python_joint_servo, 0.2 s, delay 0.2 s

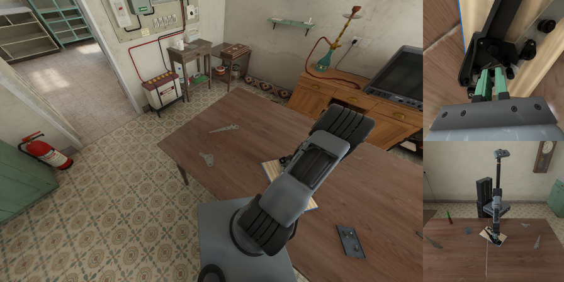R joints 52 45 110 0 23 -74, 324 -332 41, 1 -2 -100, -39 92 -2, 11. Torso joints 518. Base. Camera 15 156 779, 61 -8 -78, -13 -99 0
arm.servo_j([0.903, 0.786, 1.919, 0.000, 0.404, -1.291])
arm.gripper.move(0.011)
torso.move(0.518)
base.move(0.000, 0.000, 0.000)

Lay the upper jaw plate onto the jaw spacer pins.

arm.servo_j([0.881, 0.684, 1.964, 0.001, 0.462, -1.279])
